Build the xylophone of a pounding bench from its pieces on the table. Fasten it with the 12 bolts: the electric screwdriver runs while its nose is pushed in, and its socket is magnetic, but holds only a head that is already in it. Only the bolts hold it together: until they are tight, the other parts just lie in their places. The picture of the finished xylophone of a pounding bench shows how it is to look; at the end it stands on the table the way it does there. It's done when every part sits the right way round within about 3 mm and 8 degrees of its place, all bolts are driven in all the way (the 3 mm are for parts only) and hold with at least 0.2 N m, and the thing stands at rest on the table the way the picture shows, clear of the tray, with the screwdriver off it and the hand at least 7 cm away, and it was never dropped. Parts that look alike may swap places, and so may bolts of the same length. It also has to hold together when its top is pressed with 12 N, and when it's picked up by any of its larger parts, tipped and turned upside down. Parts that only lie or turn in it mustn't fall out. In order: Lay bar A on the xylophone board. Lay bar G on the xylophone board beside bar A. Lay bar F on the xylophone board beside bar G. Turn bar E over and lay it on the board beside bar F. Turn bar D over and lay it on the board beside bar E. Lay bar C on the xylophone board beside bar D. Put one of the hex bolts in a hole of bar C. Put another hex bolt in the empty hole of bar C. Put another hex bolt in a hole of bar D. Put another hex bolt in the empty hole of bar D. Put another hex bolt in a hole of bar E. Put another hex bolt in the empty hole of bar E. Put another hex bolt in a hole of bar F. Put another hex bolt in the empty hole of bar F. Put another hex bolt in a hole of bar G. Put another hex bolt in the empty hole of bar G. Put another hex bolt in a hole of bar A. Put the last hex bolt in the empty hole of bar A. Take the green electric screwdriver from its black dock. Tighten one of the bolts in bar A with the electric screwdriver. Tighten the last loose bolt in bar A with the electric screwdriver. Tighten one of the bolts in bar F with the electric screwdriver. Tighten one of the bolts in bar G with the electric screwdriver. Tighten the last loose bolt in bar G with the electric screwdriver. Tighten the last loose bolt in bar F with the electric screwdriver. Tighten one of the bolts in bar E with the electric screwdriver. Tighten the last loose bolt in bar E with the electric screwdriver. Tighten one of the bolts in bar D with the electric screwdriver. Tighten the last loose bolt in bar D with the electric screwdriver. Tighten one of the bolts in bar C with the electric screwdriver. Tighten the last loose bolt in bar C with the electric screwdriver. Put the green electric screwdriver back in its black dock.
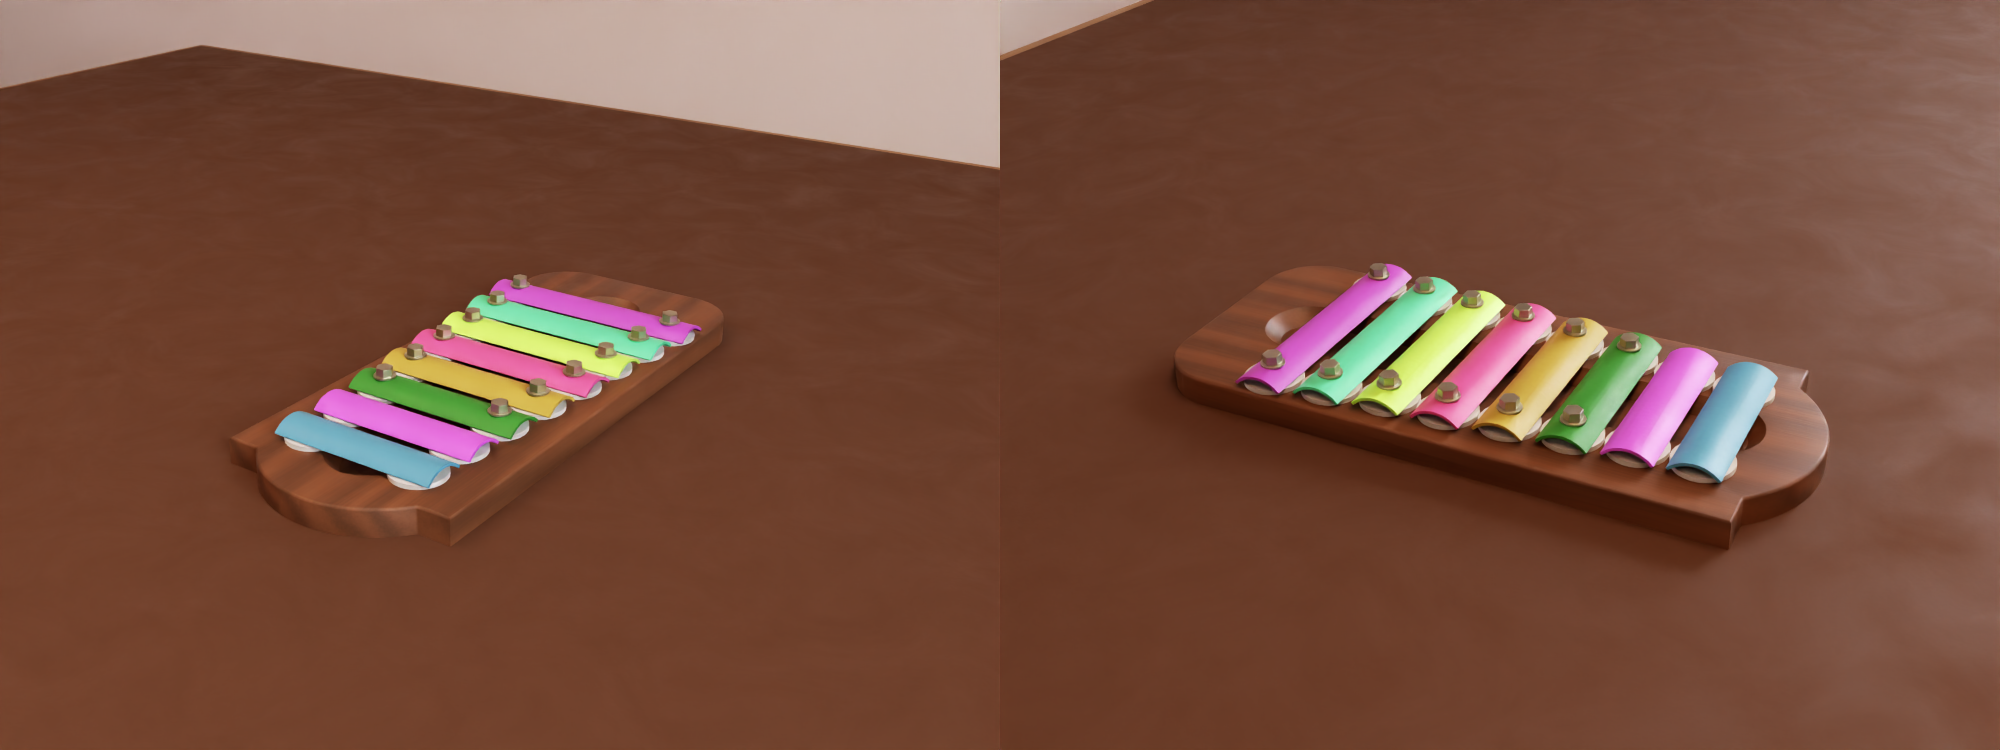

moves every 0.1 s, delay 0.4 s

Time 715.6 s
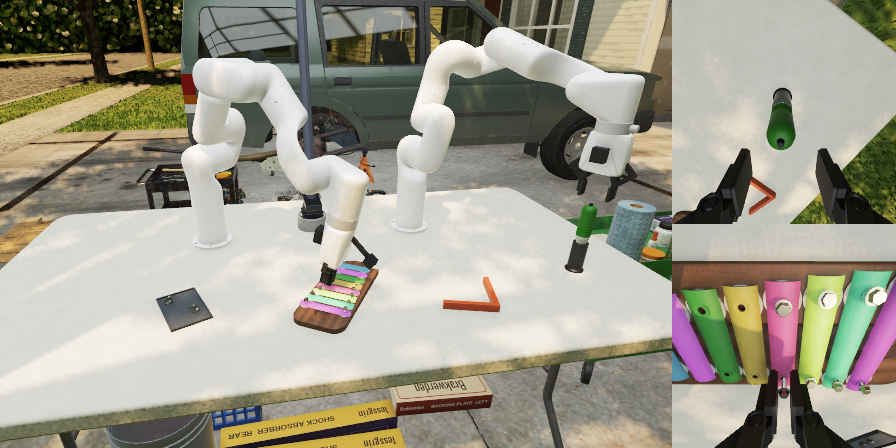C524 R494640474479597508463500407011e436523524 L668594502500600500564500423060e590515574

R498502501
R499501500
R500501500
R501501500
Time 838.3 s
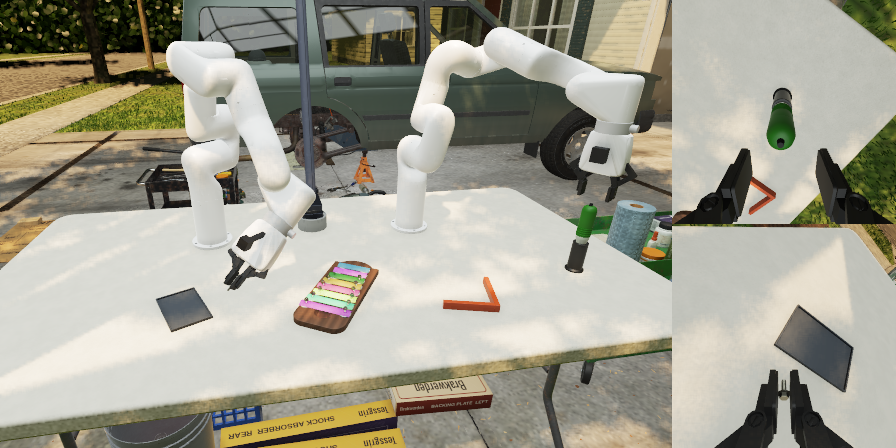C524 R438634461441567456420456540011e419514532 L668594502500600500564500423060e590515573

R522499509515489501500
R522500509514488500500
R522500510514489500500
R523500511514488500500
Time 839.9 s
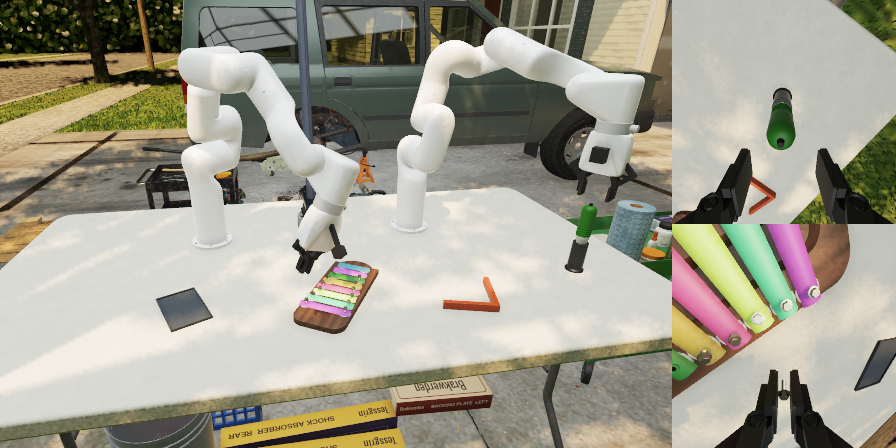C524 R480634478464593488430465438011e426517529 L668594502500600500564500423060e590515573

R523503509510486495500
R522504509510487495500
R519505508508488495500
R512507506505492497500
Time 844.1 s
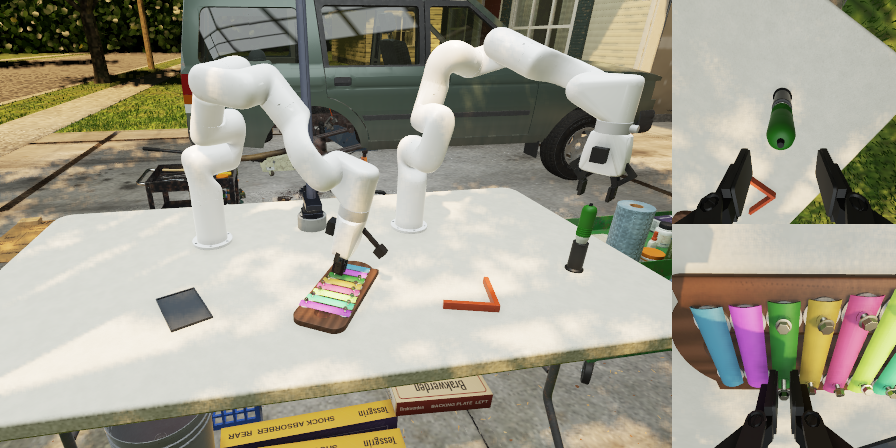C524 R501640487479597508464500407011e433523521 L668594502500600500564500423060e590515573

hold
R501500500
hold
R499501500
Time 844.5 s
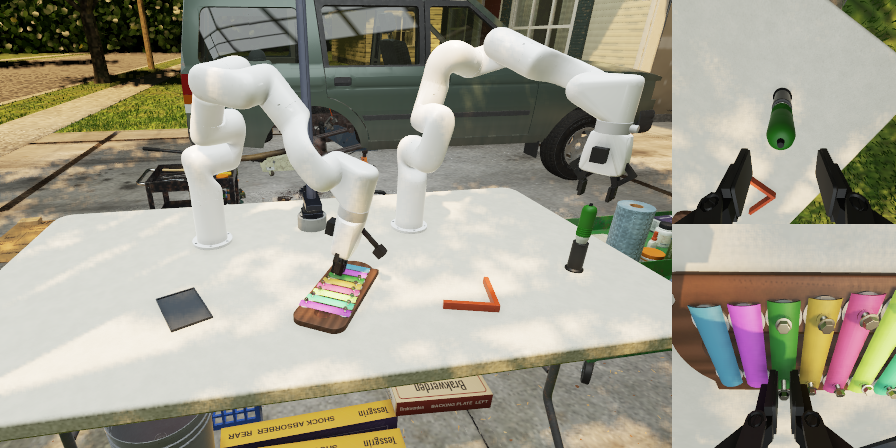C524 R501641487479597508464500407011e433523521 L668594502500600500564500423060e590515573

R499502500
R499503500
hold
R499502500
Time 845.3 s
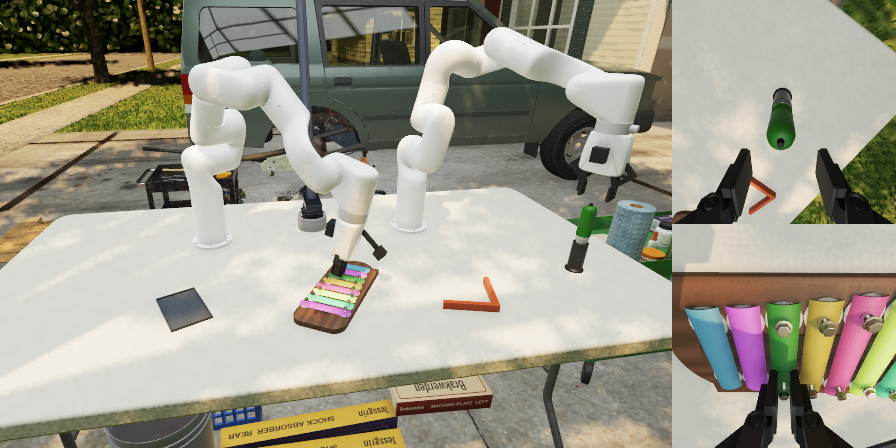C524 R501641487479597508464500407011e433523521 L668594502500600500564500423060e590515573

hold
hold
hold
hold
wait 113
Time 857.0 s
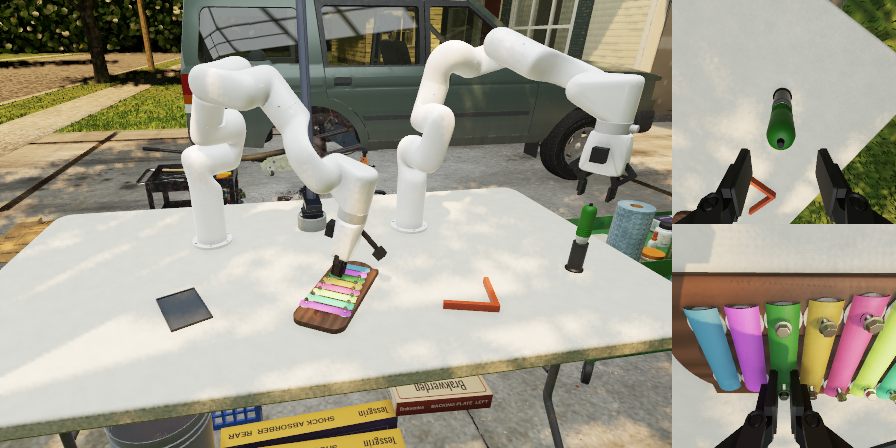C524 R501642487480598508464500407011e433523521 L668594502500600500564500423060e590515573

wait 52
R501500500
hold
hold
R501499500499500500514
R501499500500500500506
hold
R500500500500500500500
R500498501 L500502500
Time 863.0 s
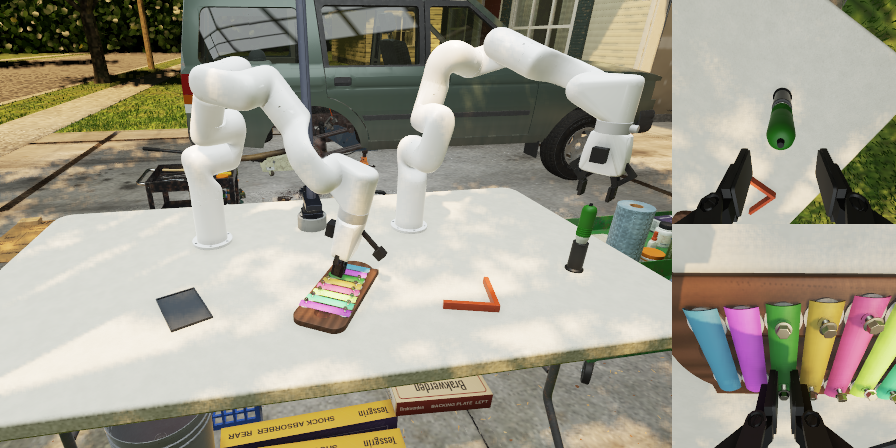C524 R501642487479597508464500407011e433523520 L668594502500600500564500423060e590515573

R500493501 L501507501
R500488500498501500500 L501514502
R501485501495504500500 L500519502
R501486502491507500483 L498521501
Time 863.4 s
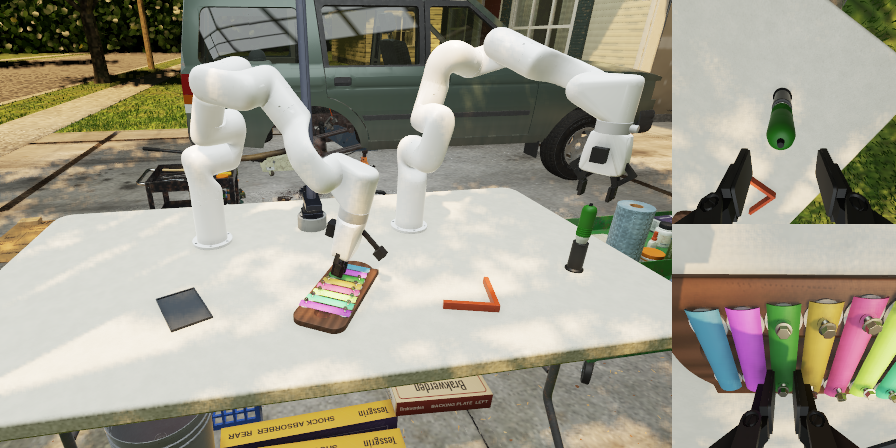C524 R501642487479597508464500407017e433523521 L668594502500600500564500423060e590515573

R502490501487509499500 L498522501
R503494501486510499500 L500519501
R503497501486511499500 L501519501
R503497501485511498500 L501518501e509504504
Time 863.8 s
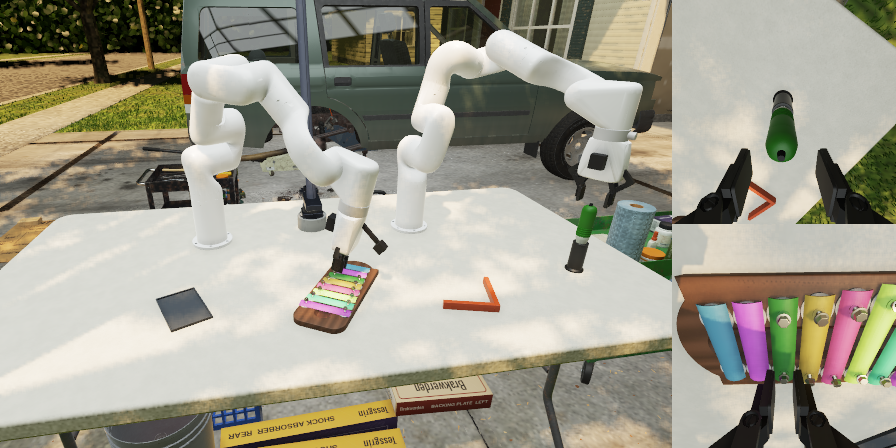C524 R501637487479598505461497408017e431521523 L669600503500600500564500423060e591515574

R502498502485510497500 L499515500
R502497502485510496500 L499509499500500500460
R503497502485510496500 L500504500500500500460
R502499503486510496500 L501502501500500500460
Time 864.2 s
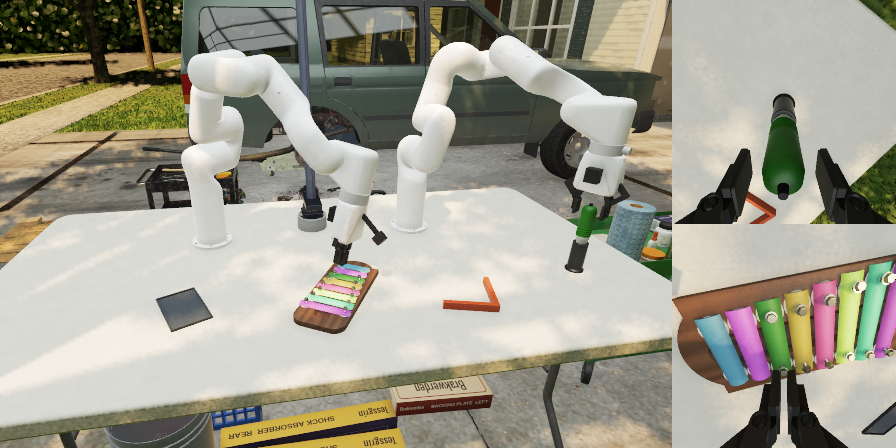C524 R503634488480597489448480417001e430519529 L668609503500600500564500423060e594516574

R503498503486510495500 L500500500500500500460
R502498501486510495500 L499500499500500500460
R503500503486509495500 L500499500500500500463
R503500501485509494500
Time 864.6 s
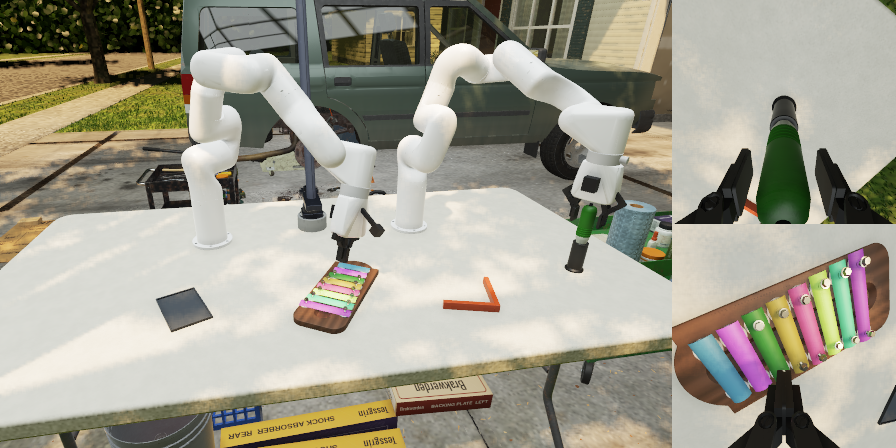C524 R504633488482594470434466433000e430517533 L668613503499600500564501423055e596518575

R502500502485509493500
R503499503486509493500
R503500503486509493500
R503501503486508492500
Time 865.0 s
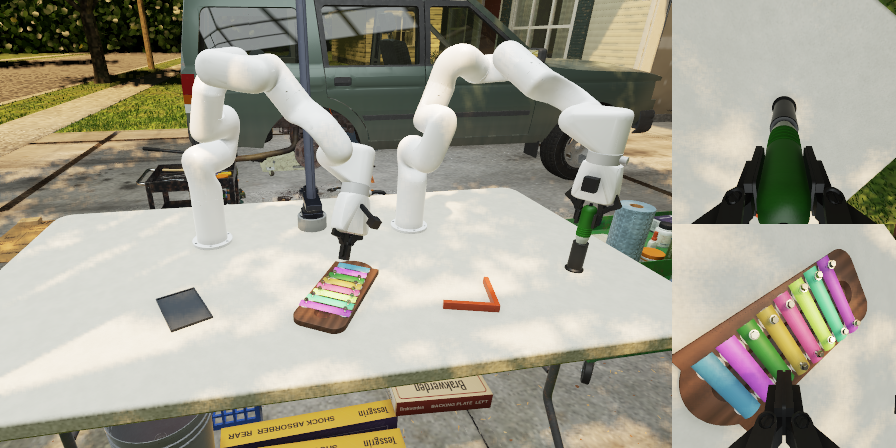C524 R505632489483587454422459452000e431517536 L668613503499600500564501423035e596518575

R503501503486507491500
R502501502486507491500
R501501503486507491500
R502500503486507490500e513507511
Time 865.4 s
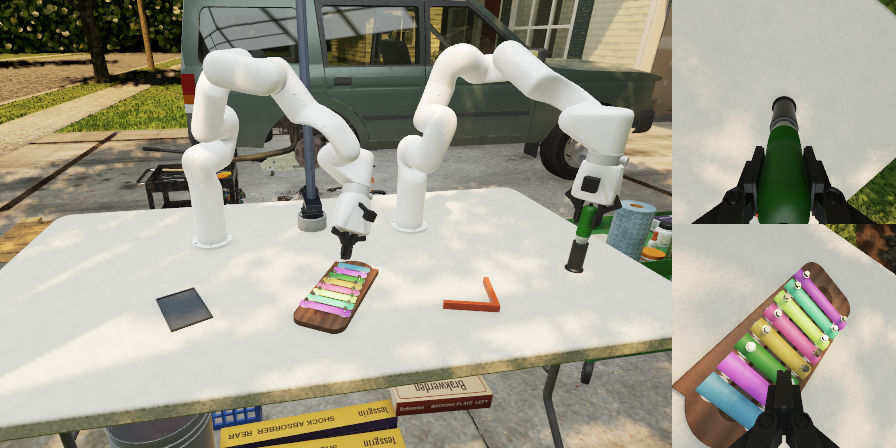C524 R506632490484577438413460473000e434518539 L668613503499600500564501423035e596518575

R503501503486506490500
R503502503486505490500
R503502501486505490500
R503503502486505489500
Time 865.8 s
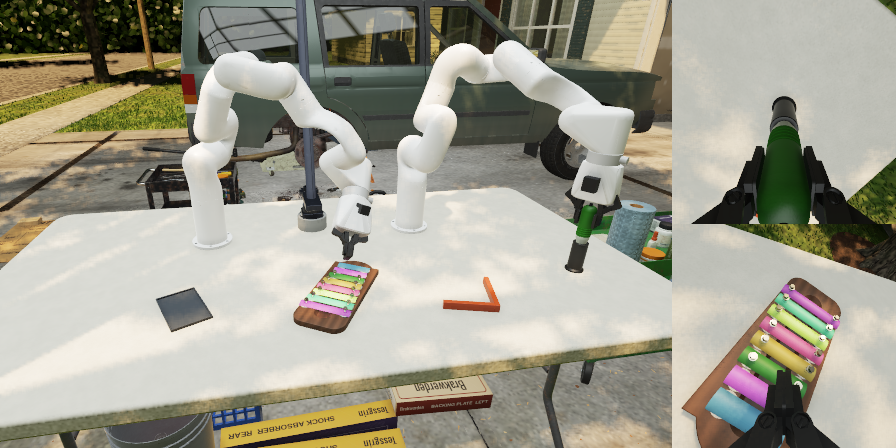C524 R507632491486564425406469491000e438520542 L668613503499600500564501423035e596518575

R503504503486505489500
R502506504488503491500
R502507503492502494500
R500506500496501497500
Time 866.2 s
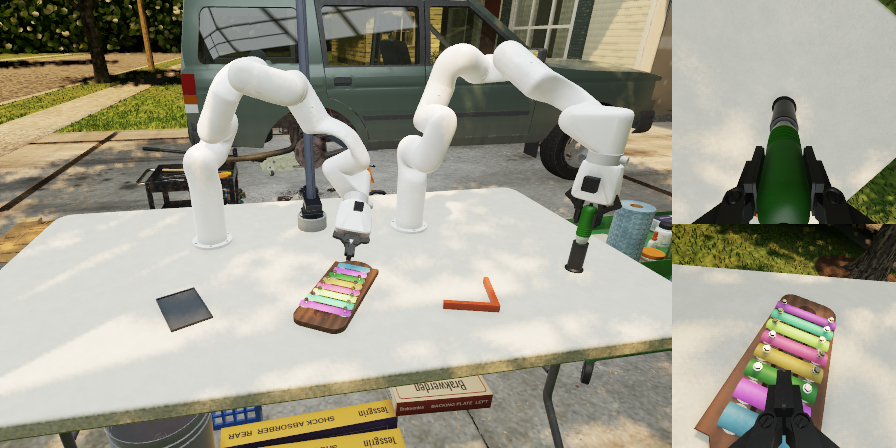C524 R508633492488549414401483504000e444524546 L668613503499600500564501423035e597518575

R499504500
hold
hold
hold
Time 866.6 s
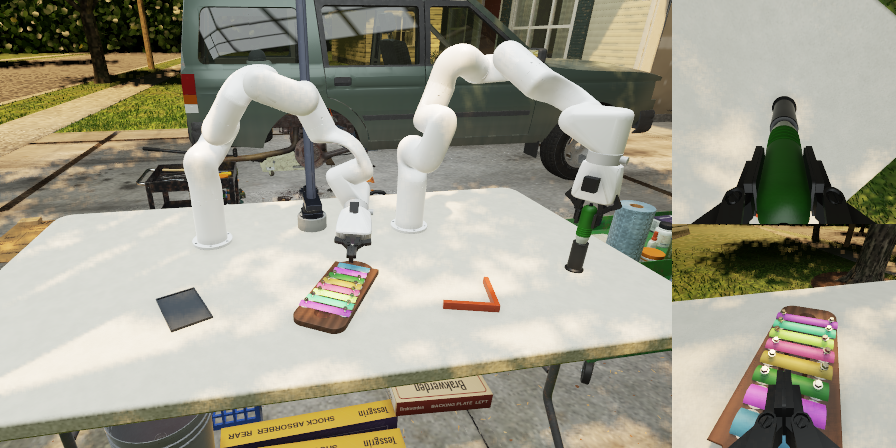C524 R510635493489535407401498511000e451529549 L668613503499600500564501423035e597518575

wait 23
R500501500 L500498500
R500502500 L500493500
R500503500 L499486500
R500505499 L500477500
R500506499 L500469500
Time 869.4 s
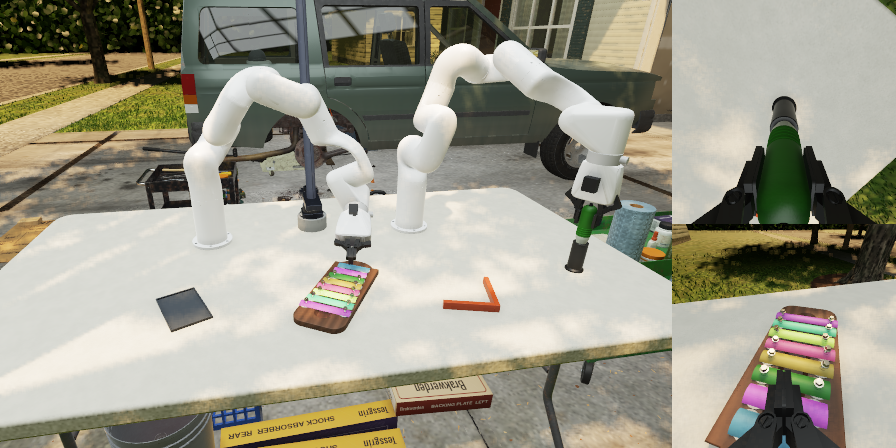C524 R509636493489534407401499511000e451530550 L668613503499600500564501423035e597518575

R500506499 L501466500
R500505499 L501466499
R499504500 L501468499500500500500
L500466499e494498500
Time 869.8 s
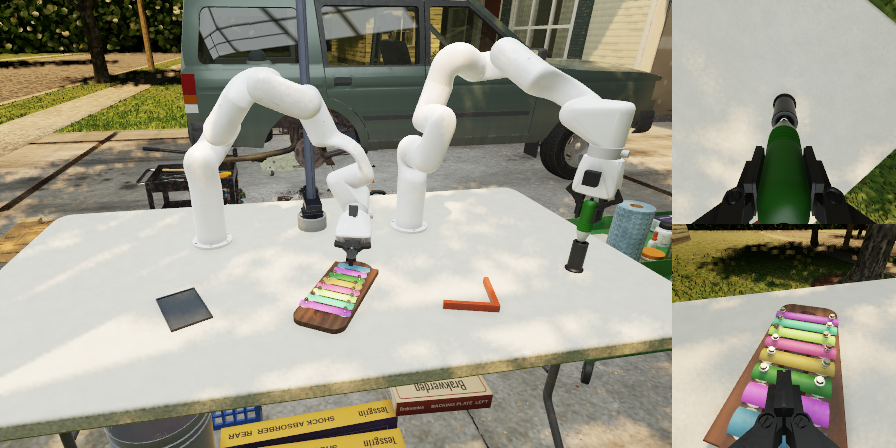C524 R509638493489534407401499511000e452531550 L668608503499600500564501423035e594516574

R501501500 L494467497500503500500
L487469495500506500500
R500501499 L475477489500510500500
R500501500 L465488486501514500500
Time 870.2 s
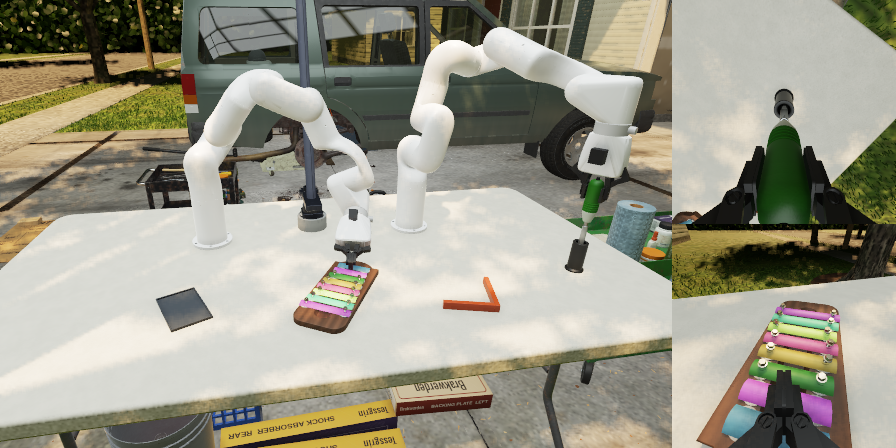C524 R509640493489534407401499511000e454532549 L668594503500600500564500423035e589514573

R500502500 L457498482501517500500
L455500480500518500500
R499501501 L455501482500518500500
R499501501 L458500485500518500500e460502486
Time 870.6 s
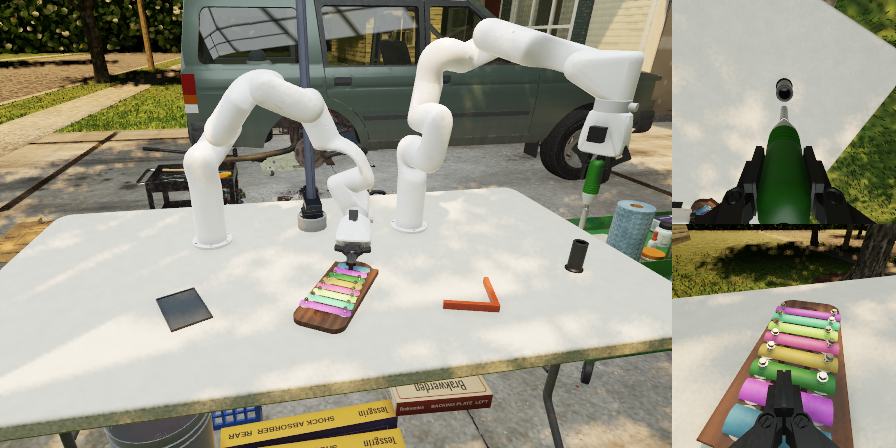C524 R509640493489534407401499511000e454533549 L662581501500600500556500417035e581512571

R499502500 L456501484500518501500
R500503500 L455503483500518501500
R500504500 L455503484500518500500
L454502485500518500500e472505502
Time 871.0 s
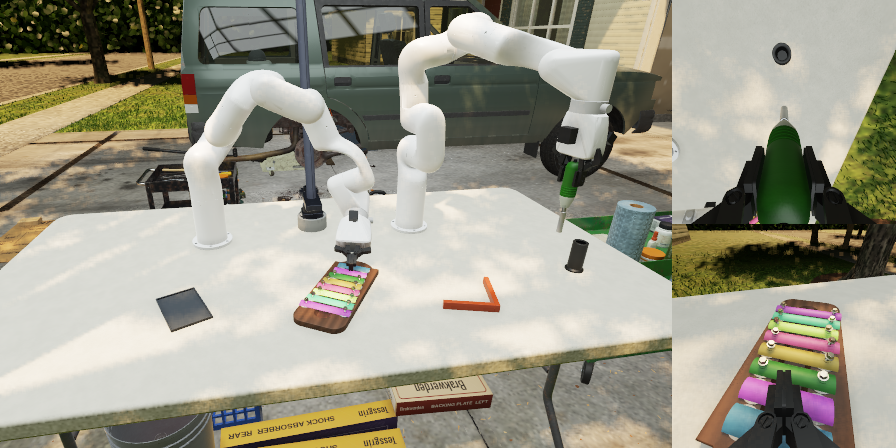C524 R509641493489534407401499511000e454533550 L643581493500600500532500405035e563510564

R500505500501500500500 L455502486501518500500
L456503488500518500500
L455505490500518500500e478506508
L454505492500518500500
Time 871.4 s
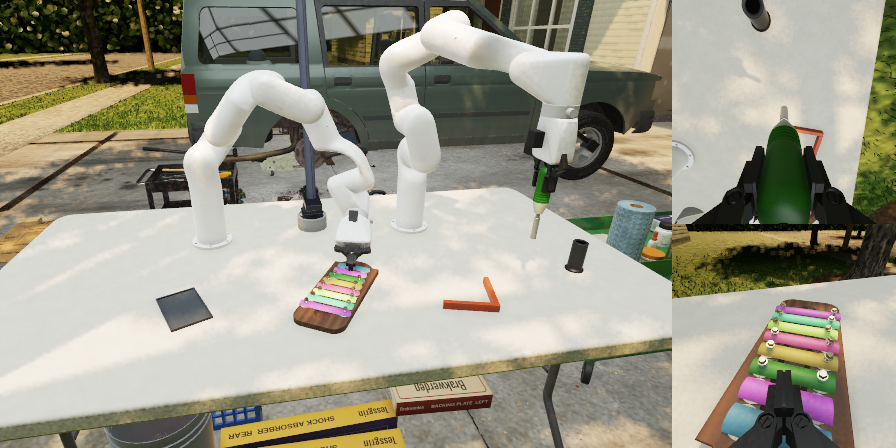C524 R509641493489534407401499512000e454533550 L623582485500600500504500400035e548512563

L454505494500518501500
L454505495500518501500
L453505495501518500500e485506513
L451506496501518500500
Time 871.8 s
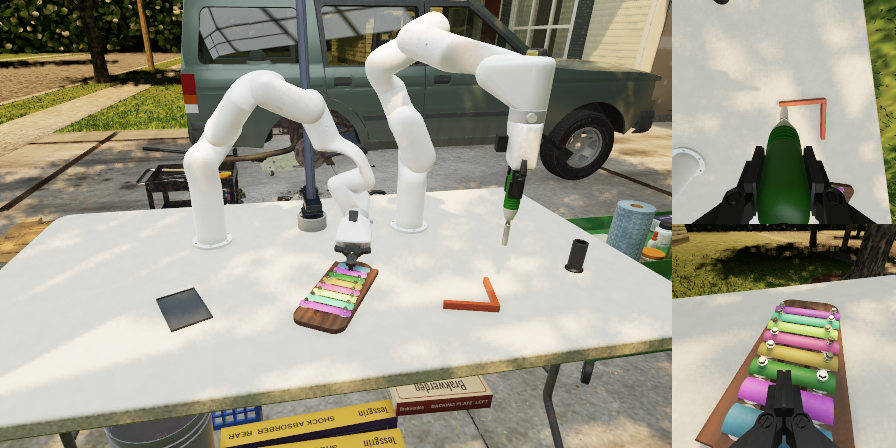C524 R509641493488534407401499512000e454533550 L602584480500600500476500403035e538515565

L451505496500518500500
L452505498500518500500
L453505498500518501500e493504513
L454505499500518501500
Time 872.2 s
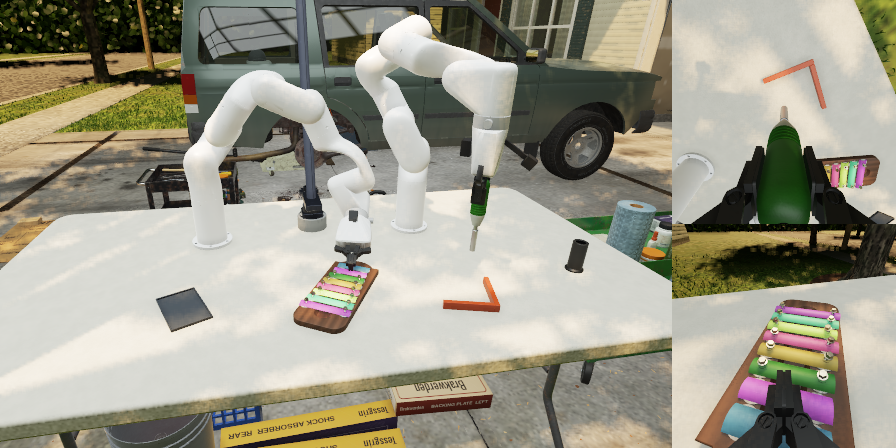C524 R509641493488534407401499512000e454533550 L582587478500600501451501413035e530517571

L454506500500518500500
L452507502500518500500
L452508504500518500500e497503512
L453508506500518501500
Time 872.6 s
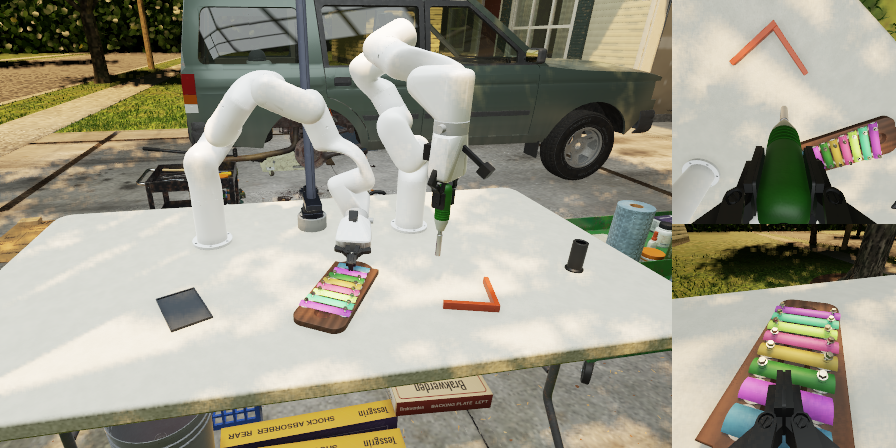C524 R509641493488534407401499512000e454533550 L560590477500600501428501430035e526519578

L453510507500518500500
L454512506500517500500
L461515506500515500500e500501503
L471518505500512501500
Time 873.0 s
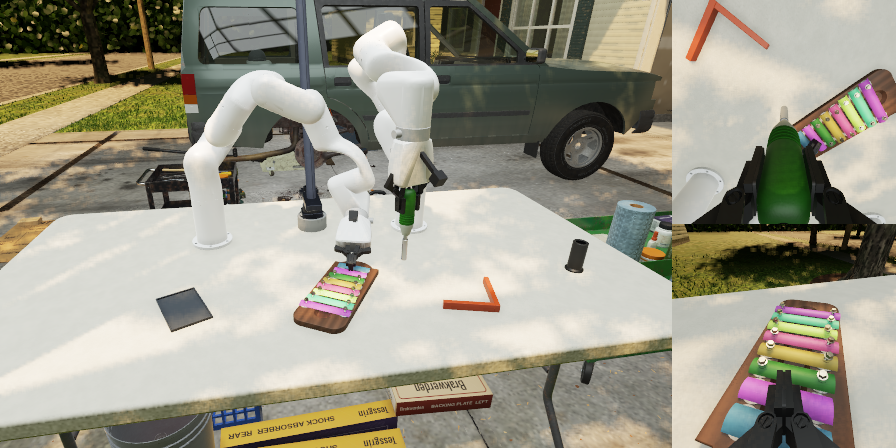C524 R509641493488534407401499512000e454533550 L539593478500600501412501453035e525520584

L482517503500506501500
L492513500500502500500
L499506499
hold
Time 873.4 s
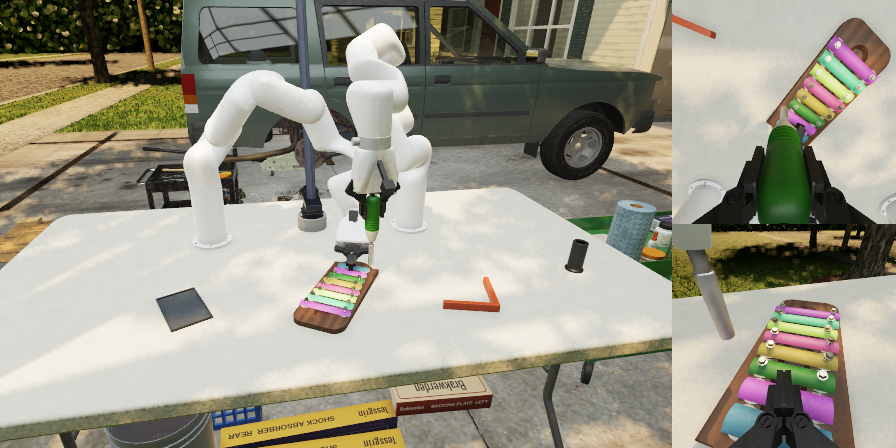C524 R509641493488534407401499512000e454533550 L520599481501600501403501477035e526520586

L500499500
hold
hold
hold
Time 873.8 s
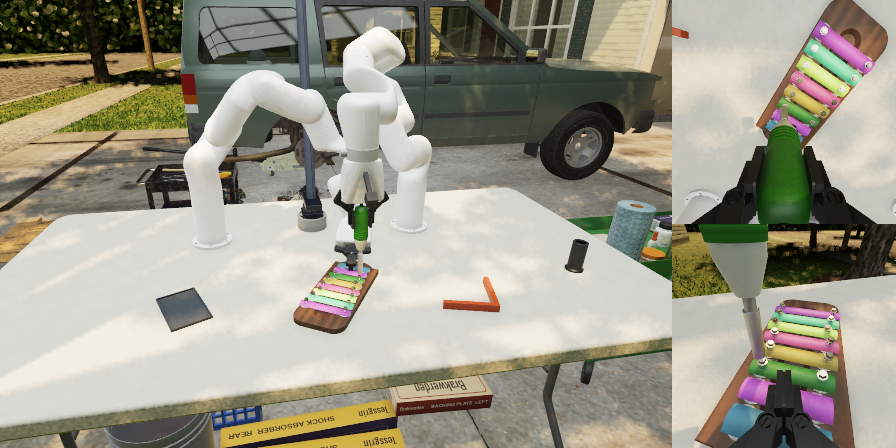C524 R509641493488534407401500512000e454533550 L515605482501600501402501483035e526520585

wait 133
L500501500
L499502500
L499503500500501501500
L500502499
L500501500
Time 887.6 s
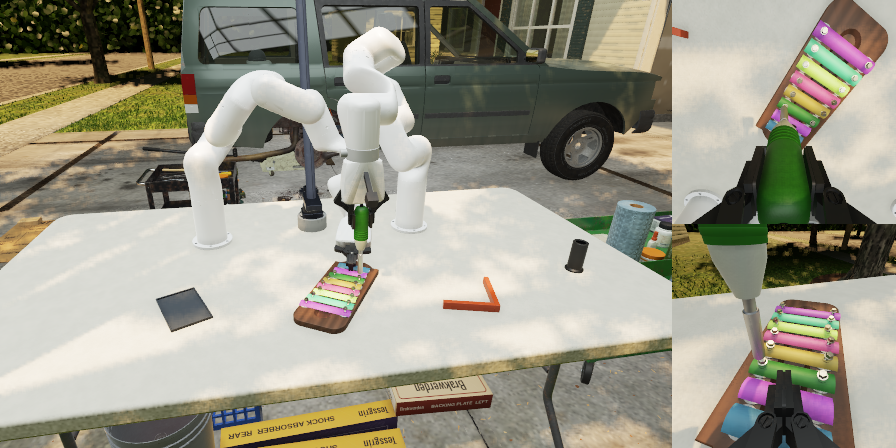C524 R509641493489534407401500512000e454533550 L515605482501600501402501483035e526520585

L499501500
L500502501
L501502501
L500503501
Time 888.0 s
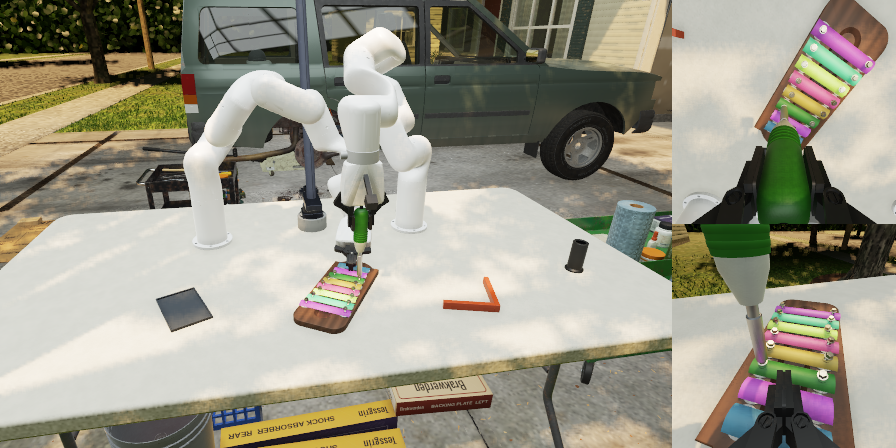C524 R509641493489534407401500512000e454533550 L514606482500600501401500483035e526519585

hold
L500503501
L500503501
hold
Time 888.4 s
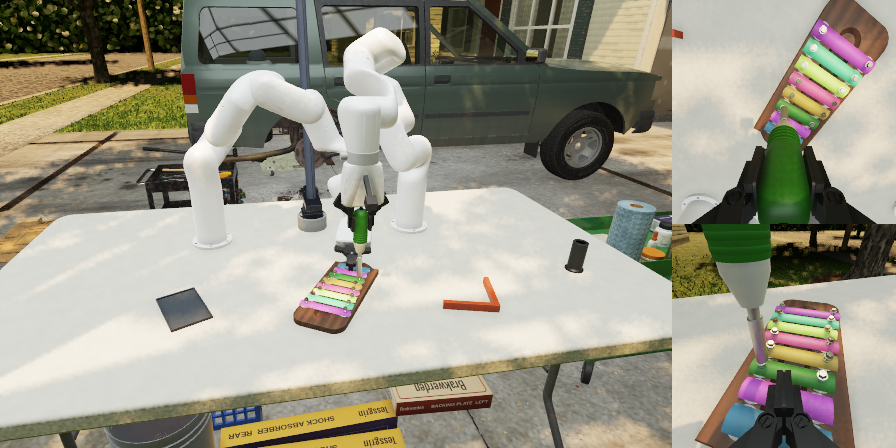C524 R509641493489534407401500512000e454533550 L514607482500600501401500483035e526519585

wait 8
L500504501
L500505502
hold
L501505502
hold
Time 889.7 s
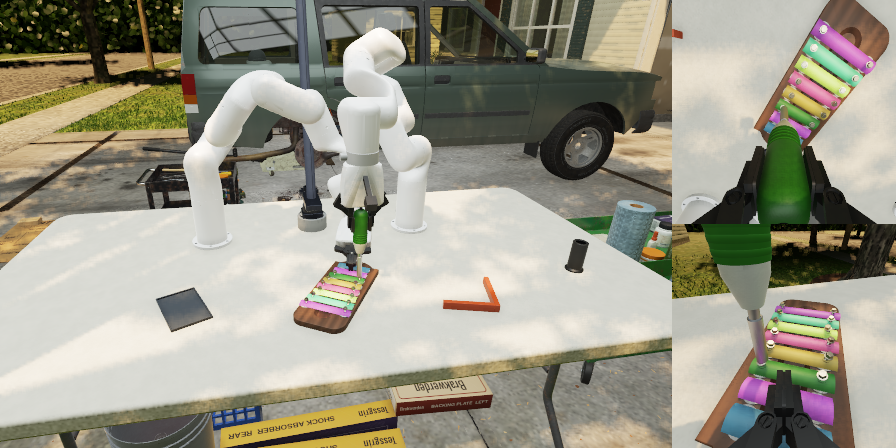C524 R509641493489534407401500512000e454533550 L514607482500600501401500483035e526519585

hold
L500505502500500500500
hold
L500503501
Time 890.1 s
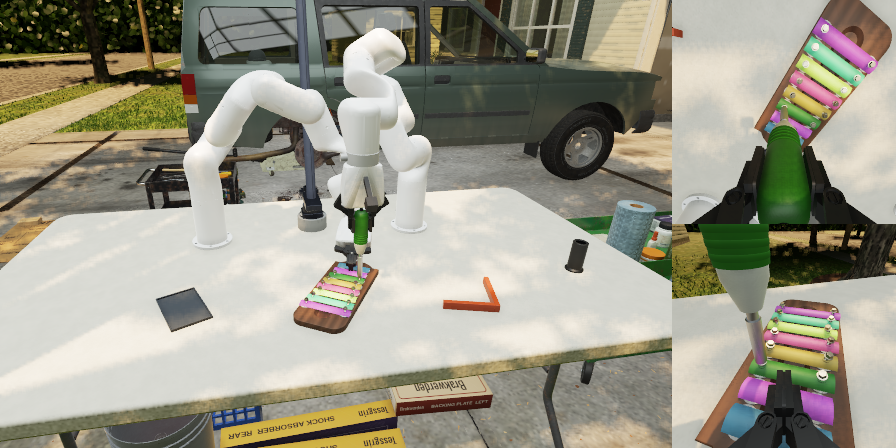C524 R509641493489534407401500512000e454533550 L515607482500600501401500483035e526519585

hold
hold
hold
Le522488492
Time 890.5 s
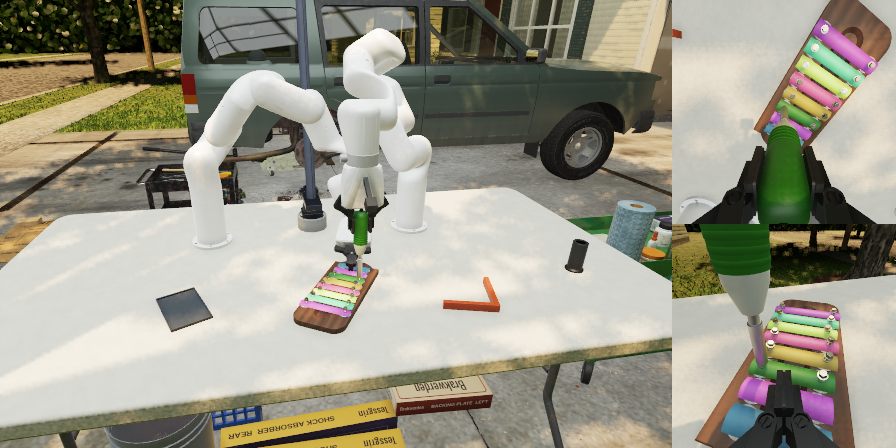C524 R509641493489534407401500512000e454533550 L514608482500600500401500483035e526520585

hold
L501504501
hold
L500505502
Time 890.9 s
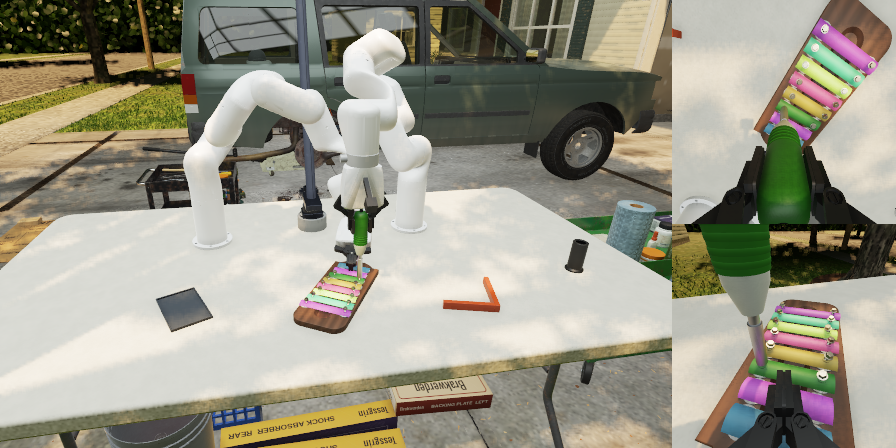C524 R509641493489534407401500512000e454533550 L514608482500600500401500484035e526520585

L500505501
L500505501
hold
L500505502
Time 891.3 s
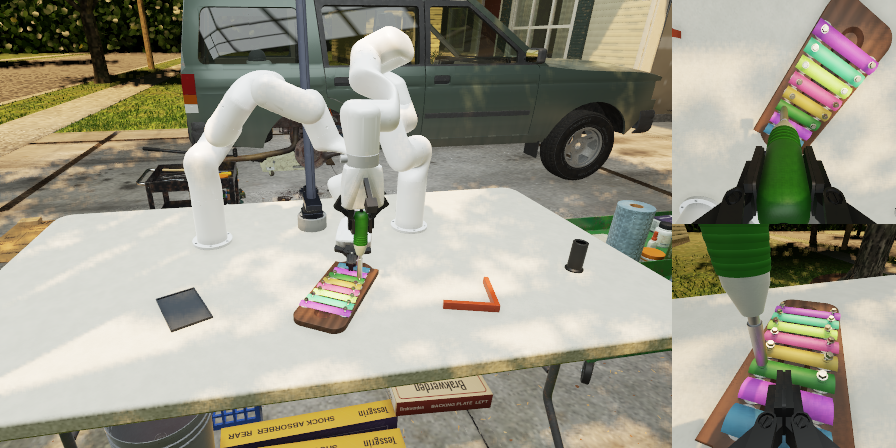C524 R509641493489534407401500512000e454533550 L514608482500600500401500483035e532517584

hold
L500505502
hold
L500505501
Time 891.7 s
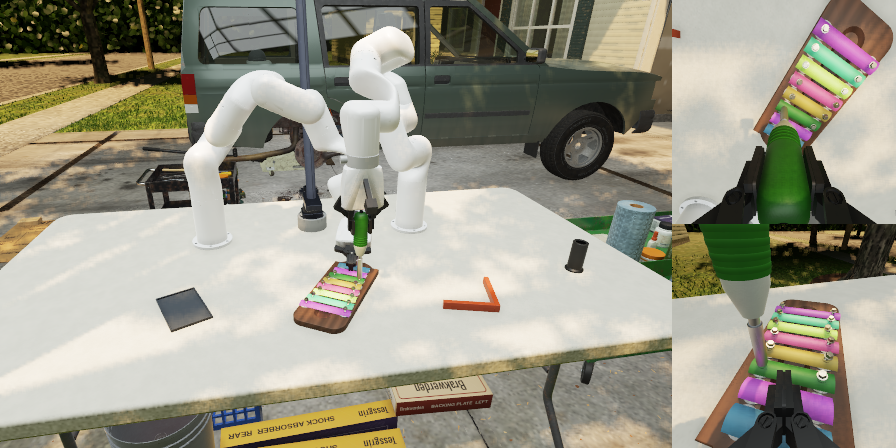C524 R509641493489534407401500512000e454533550 L514609482500600500401500483035e532517583

L500505501
hold
L500505502
hold
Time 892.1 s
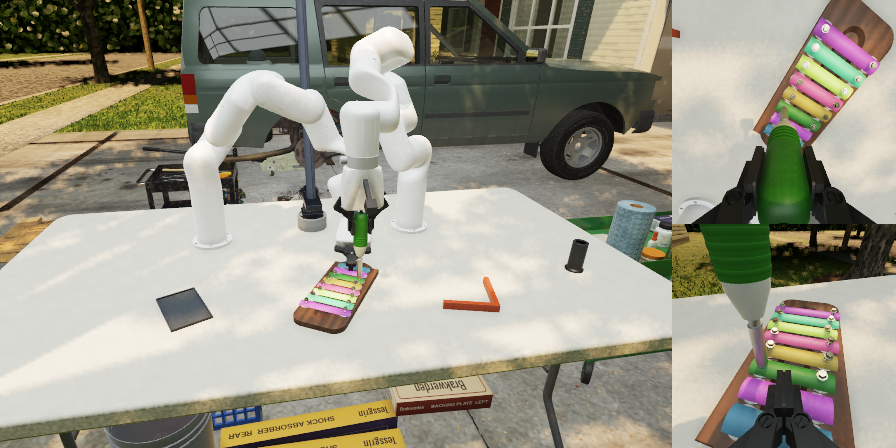C524 R509641493489534407401500512000e454533550 L514609482500600500401500483035e532517583

hold
L500505501
hold
hold
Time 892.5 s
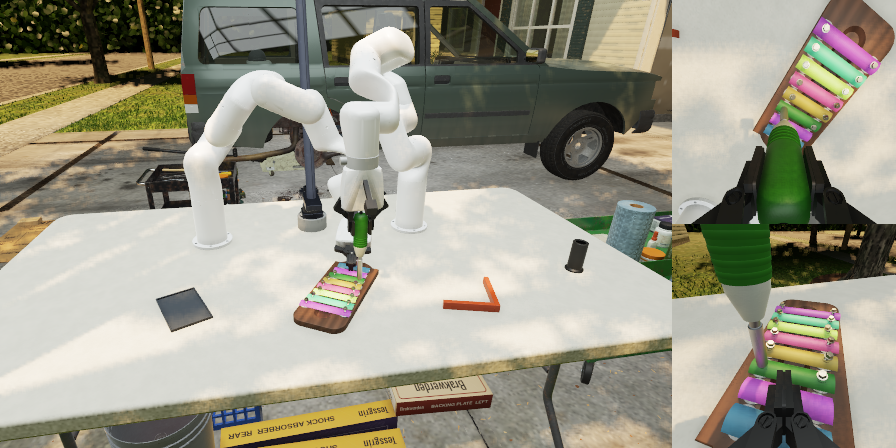C524 R509641493489534407401500512000e454533550 L514610482500600500401500483035e532517583

hold
hold
hold
Le549481481
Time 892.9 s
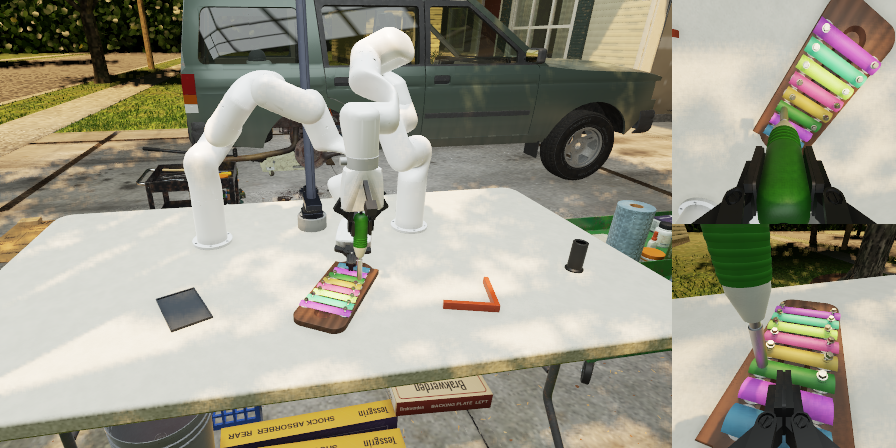C524 R509641493489534407401500512000e454533550 L514610482500600500401500483035e532516583

hold
L502507501
hold
R499505500 L500505502
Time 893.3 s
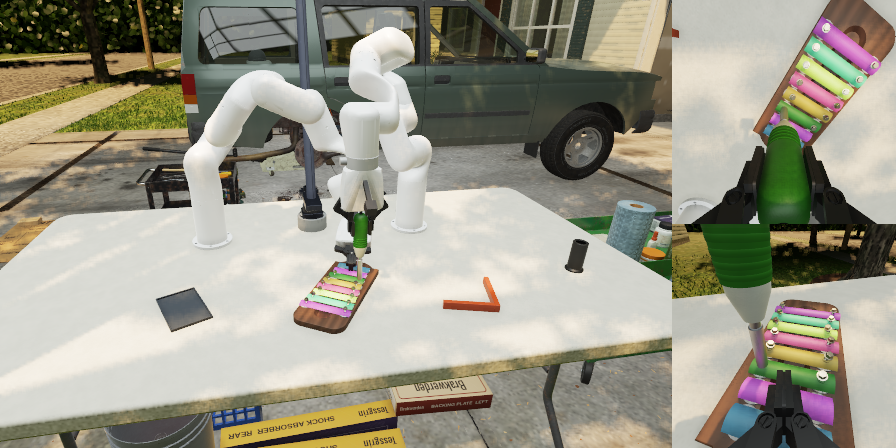C524 R509641493489534407401500512000e454533550 L514609482501600499401501484035e532516583

hold
hold
hold
hold
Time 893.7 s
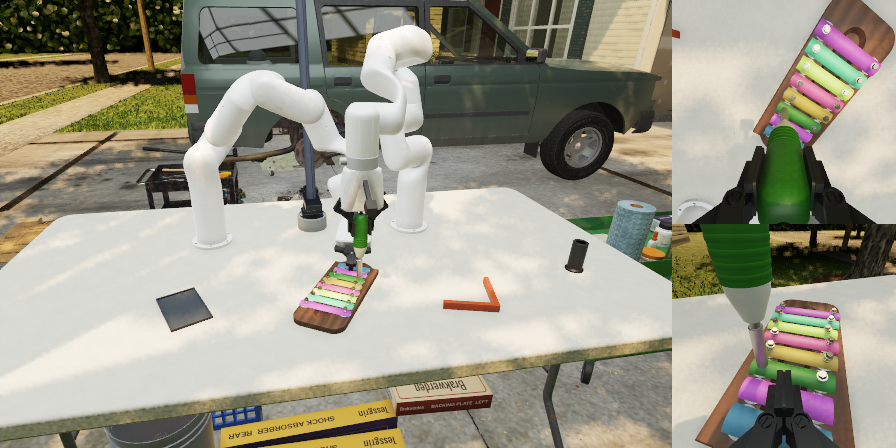C524 R509641493489534407401500512000e454533550 L514610482501600499401500483035e543512579

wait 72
L500503502
L500500503
L499497503
L499493502
L498489502
L496486502
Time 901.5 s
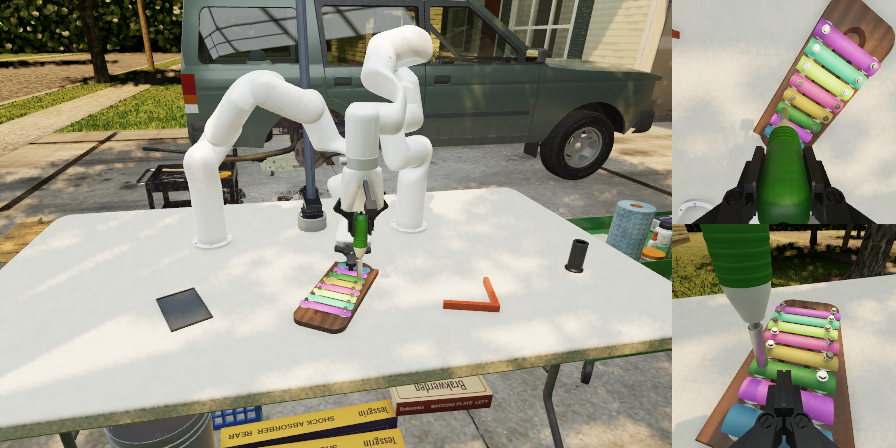C524 R509641493489534407401500512000e454533550 L514610482500600499401500483035e543512579

L492487502
L483492504
L475497506
L471500509
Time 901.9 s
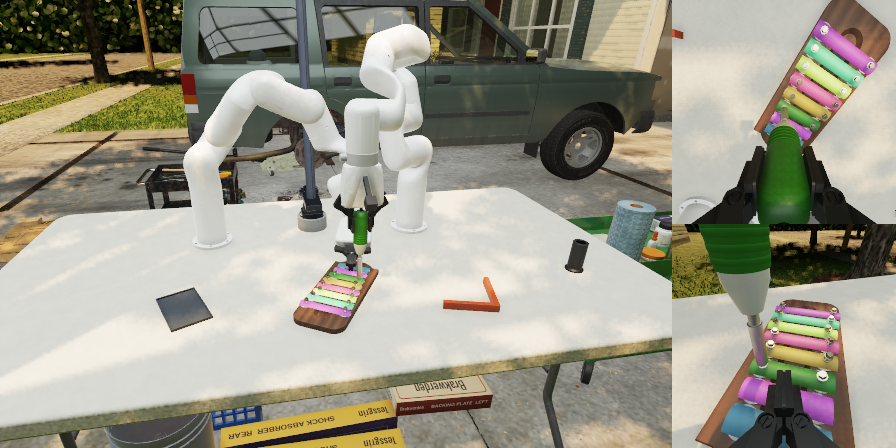C524 R509641493489534407401500512000e454533550 L514607482500600500401500483035e542512581

L473500511
L479499509e496501502
L487499504
L494499501
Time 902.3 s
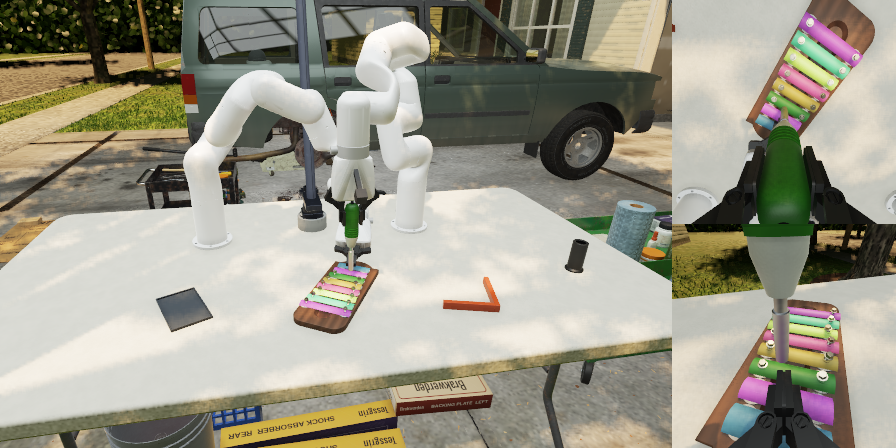C524 R509641493489534407401500512000e454533550 L507604484500600500401500483035e542513581

hold
hold
hold
hold
